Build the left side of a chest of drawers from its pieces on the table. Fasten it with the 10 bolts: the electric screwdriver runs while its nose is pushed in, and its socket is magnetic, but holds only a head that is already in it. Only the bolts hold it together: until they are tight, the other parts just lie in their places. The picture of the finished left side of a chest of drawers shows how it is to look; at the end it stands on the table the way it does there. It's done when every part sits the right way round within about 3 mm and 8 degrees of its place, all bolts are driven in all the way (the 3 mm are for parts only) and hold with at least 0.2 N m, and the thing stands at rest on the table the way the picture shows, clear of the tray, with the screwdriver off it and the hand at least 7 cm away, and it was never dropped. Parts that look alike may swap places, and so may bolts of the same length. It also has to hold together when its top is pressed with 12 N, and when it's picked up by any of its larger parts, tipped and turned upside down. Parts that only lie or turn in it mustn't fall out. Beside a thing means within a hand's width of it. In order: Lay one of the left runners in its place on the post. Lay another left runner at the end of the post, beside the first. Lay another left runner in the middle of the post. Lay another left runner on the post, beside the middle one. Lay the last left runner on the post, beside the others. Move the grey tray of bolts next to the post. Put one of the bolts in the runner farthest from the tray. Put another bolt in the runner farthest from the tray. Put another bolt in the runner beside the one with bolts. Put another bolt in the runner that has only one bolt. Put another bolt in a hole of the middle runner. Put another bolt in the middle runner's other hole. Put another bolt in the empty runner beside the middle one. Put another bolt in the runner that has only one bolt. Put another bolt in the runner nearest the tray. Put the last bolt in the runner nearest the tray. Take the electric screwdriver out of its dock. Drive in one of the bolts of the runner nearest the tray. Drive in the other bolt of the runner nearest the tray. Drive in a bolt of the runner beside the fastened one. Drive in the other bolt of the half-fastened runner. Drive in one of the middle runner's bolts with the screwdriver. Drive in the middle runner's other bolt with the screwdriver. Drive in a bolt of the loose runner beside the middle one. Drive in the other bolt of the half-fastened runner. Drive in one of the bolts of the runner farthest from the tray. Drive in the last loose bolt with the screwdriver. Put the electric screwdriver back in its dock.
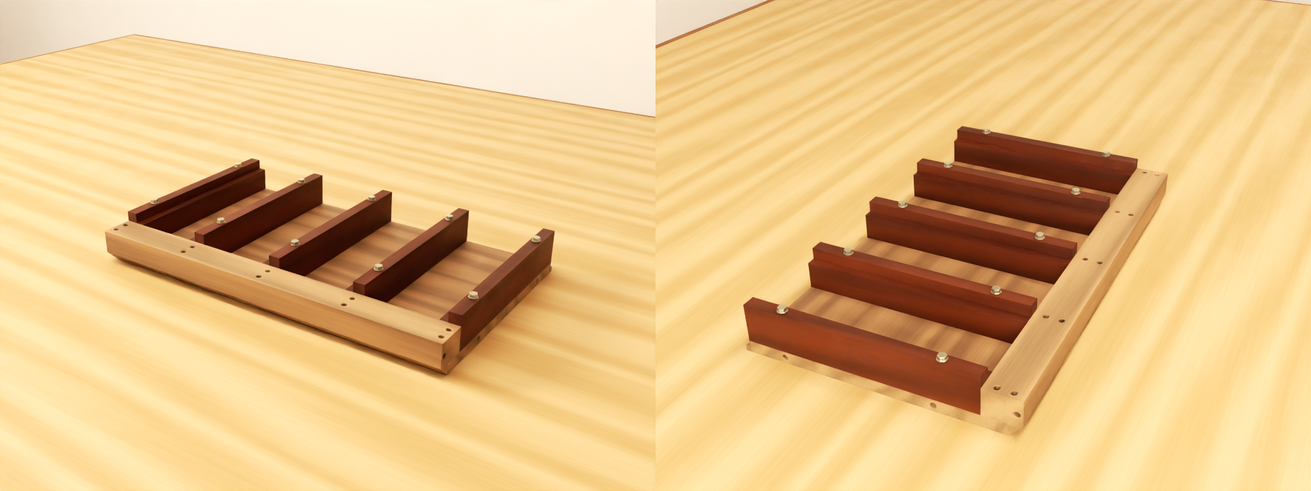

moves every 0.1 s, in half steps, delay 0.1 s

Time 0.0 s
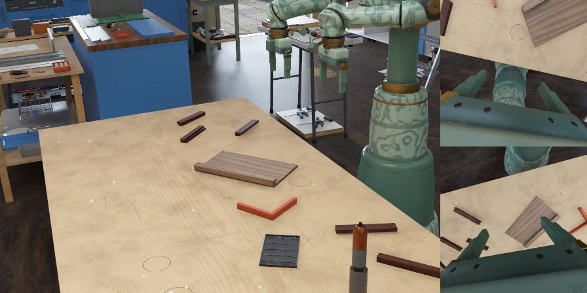C523 R542638738501600498534498406110e606573773 L579639687499600501466499594110e648573666

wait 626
B500498500
B499493500
B498487500
B498482500
B498477500
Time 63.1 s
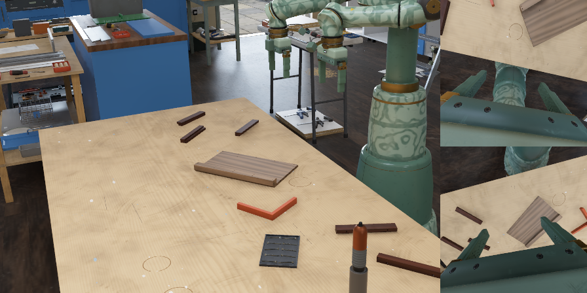C523 R541638743501600499534498406110e605573778 L578639692499600501466498594110e647573671

B497472500
B496467500
B496463500
B496460500
R500500503 B495458500
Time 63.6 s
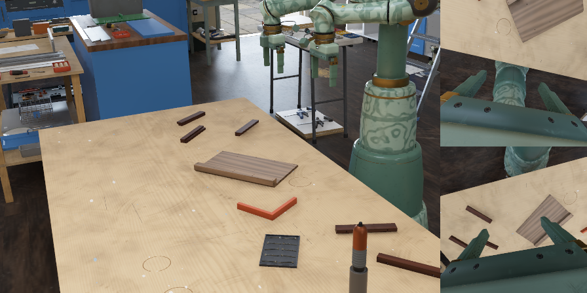C523 R537638761501600499534498406110e601573796 L574639710499600501466498594110e643573688

B495456500
B495454500
B495453501
B495454501
B495455500
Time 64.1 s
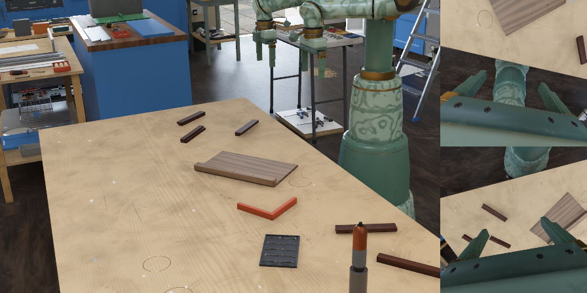C523 R531638787501600498534498406110e595573820 L567639736499600501466499594110e637573712

B495456500
B495458500
B495461500
B496464500
B496468500
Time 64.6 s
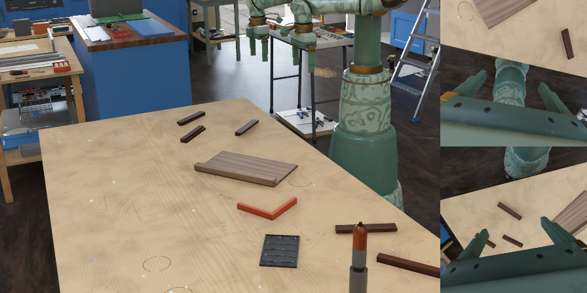C523 R527638806501600498534498406110e590573841 L563639755499600501466499594110e632573734

B497473500
B498478500
B498483500
B498488500
B499494500
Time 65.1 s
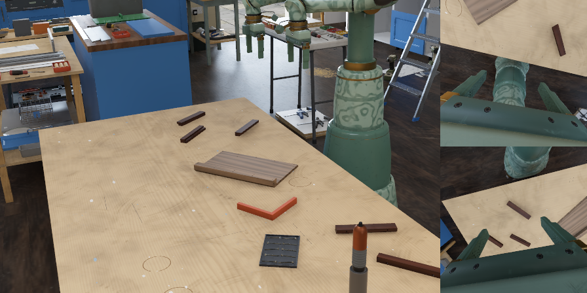C523 R524638817501600498534498406110e588573852 L561639766499600501466499594110e630573745

hold
hold
hold
hold
hold
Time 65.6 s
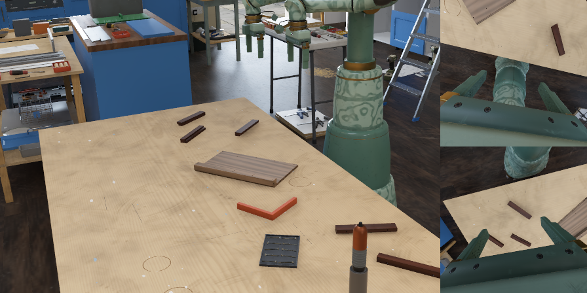C523 R524638817501600498534498406110e588573852 L561639766499600501466498594110e630573745

hold
hold
hold
hold
hold
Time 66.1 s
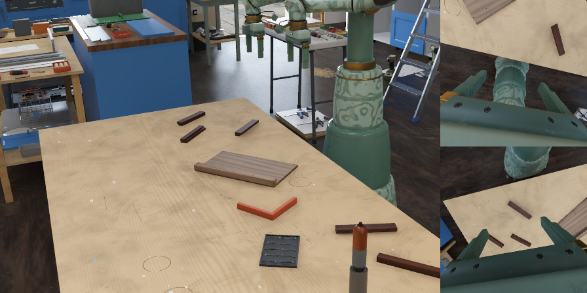C523 R524638817501600498534498406110e588573852 L561639766499600501466499594110e630573745

hold
hold
hold
hold
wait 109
R496498501500498500500 L499498496
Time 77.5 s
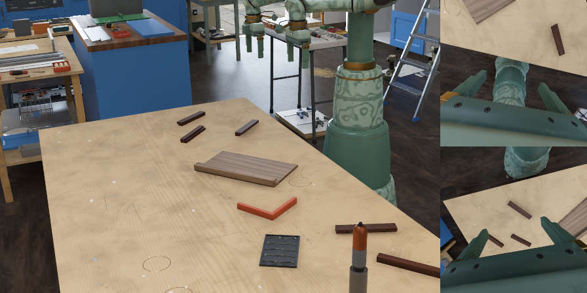C523 R524638817501600498534498406110e588573852 L561639766499600501466499594110e630573745

R484494504500494500500 L497496483500502500500
R473492510499484501500 L490496465500506500500
R465490513499468501500 L484494442501518501500
R463488511497456503500 L479490425500530503500
R465488510497452503500 L479490422500542503500
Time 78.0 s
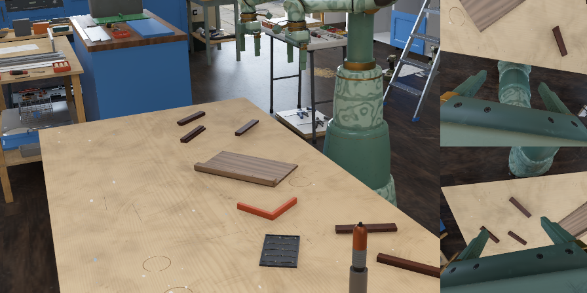C523 R516636820500600497557498418110e581572856 L556637753497600502482498598110e628573737

R469490511497452503500 L479490425500548503500
R469490511497452503500 L480490429501550504500
R469490511497450503500 L480490429500548506500
R470490510499450504500 L480490429499548504500
R469488509497452506500 L480490429499550504500
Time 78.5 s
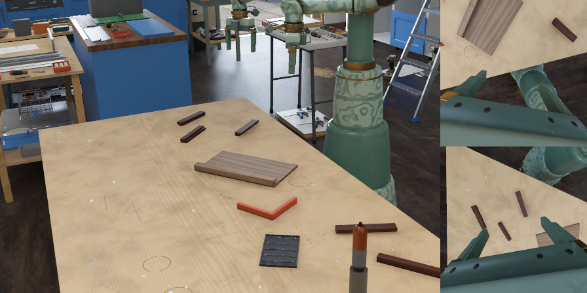C523 R510634823499600495586498449110e572569862 L551635736495600503524498597110e625570720

R469488509497452506500 L480490429499550504500
R468488510497452506500 L480490429497550506500
R469490511499452504500 L481490431497550506500
R470490510499452504500 L481490431497550506500
R470490510499450507500 L480490429497548506500
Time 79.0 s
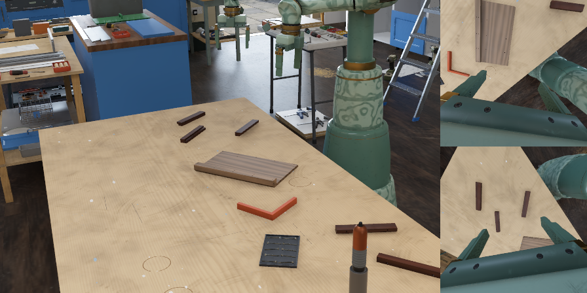C523 R502631826497600493600502491110e565564866 L545633718492600504565502576110e622563706

R468490510499450507500 L480490429497548506500
R465488510499452507500 L480490429497550506500
R465488513500458506500 L480490427497548506500
R466488511500470506500 L480488424496540504500
R475490509500484503500 L481488425496530504500
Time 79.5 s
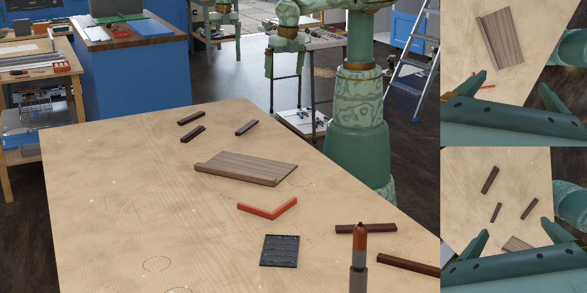C523 R493628829495599491595508531110e557560868 L539630700490599505591507541110e617556697

R487494504499494501500 L486492443497516503500
R497498503 L491494466499506501500
L497496486
hold
hold
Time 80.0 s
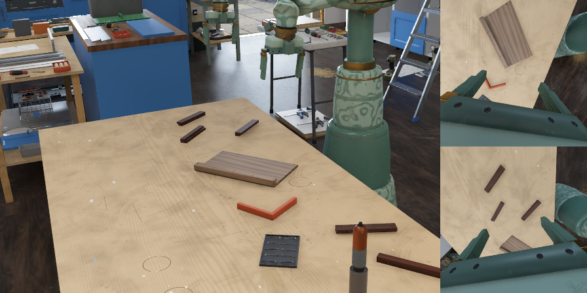C523 R491628830495599490594508534110e556559868 L537629691489599505594509534110e615554695

hold
hold
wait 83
R500500500 L500502500
R500506500e497506500 L500508500
R500518500e497518503 L501518501e500520497
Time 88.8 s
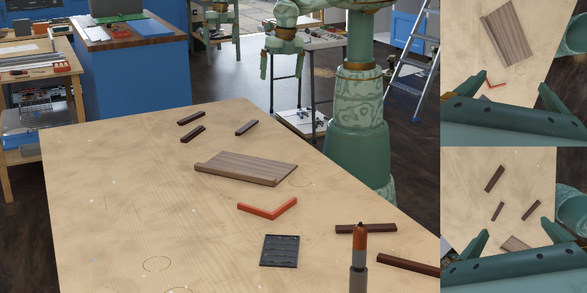C523 R491629830495599490594508533110e556559868 L537630691489599505594509534110e615554696

R501532501e496532504 L501532501e501532496
R500542500e496542504 L500542500e500544497
R500552500e496550504 L500552500e500554497
R500560500e496560507 L503560500e501562496
R500564500e496568507 L503566500e503570494
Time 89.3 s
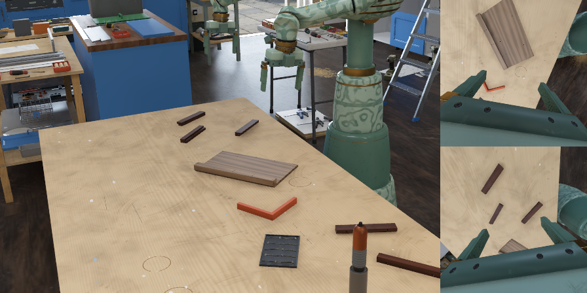C523 R491641830494599490594509533110e556570869 L537642691489599505594509534110e614565696

R500568500e493578510 L500568500e503578492
R500570500e493586516 L499570501e503586486
R500568500e492594520 L499568499e506590480
R499564499e489598525 L499564499e507594473
R499558499e487598530 L499558501e510594467
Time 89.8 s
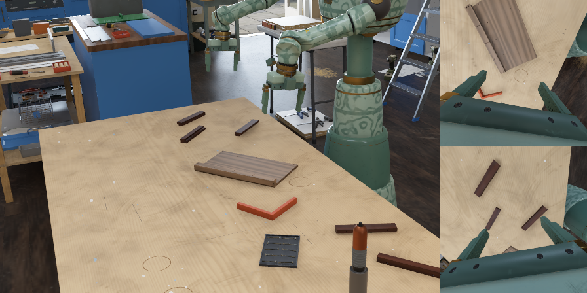C523 R491661830493599489594510533110e556583867 L537662691488599505593510534110e613580699

R497550500e485596533 L500550500e511592463
R497540500e486590534 L499540499e511584463
R497526500e486578534 L496528499e510572462
R499514499e485562533 L497516500e508556463
Re486542526 L497504500e507540470
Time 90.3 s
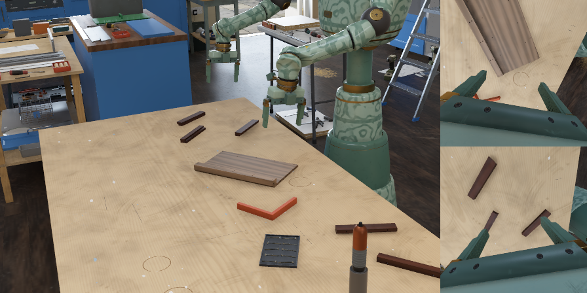C523 R491669830494599490594509533110e555594870 L537670691488599505593510534110e614591696

Re489526517 Le504524479
hold
hold
hold
hold
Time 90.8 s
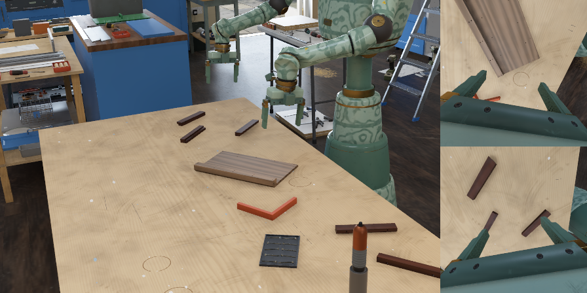C523 R491669830495599490594508533110e554598872 L537670691489599505594509534110e615594694

hold
R500500500
hold
L501500501
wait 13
L500498500
Re500508503 Le504508496
R500498500
Re499514507 Le504512493
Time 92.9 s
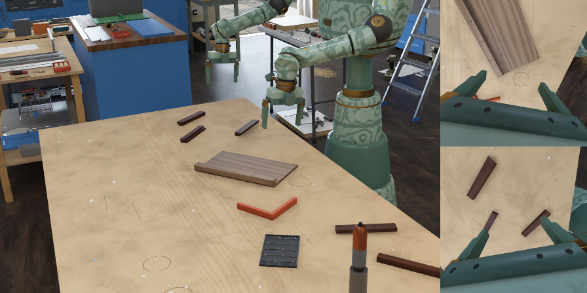C523 R491669830495599490594508534110e554599873 L537670691489599505594509534110e615595693

hold
Re499518507 Le506516491
Re499520510 Le507518490
Re499522510 Le506520489
Re497520508 Le504518490
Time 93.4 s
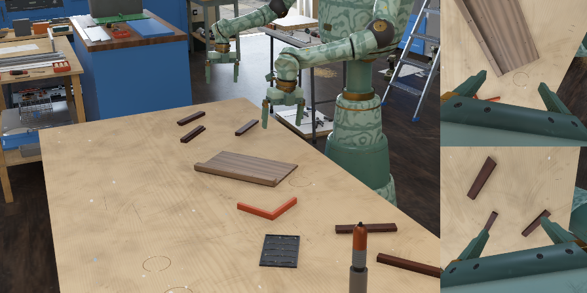C523 R491669830494599490594509533110e553603875 L537670691489599505593509534110e616599691

Re497522508 L500498500e506520489
Re496524510 Le506522489
R500498500e496526510 Le504524487
Re494528509 Le504524487
Re493528510 Le503526486
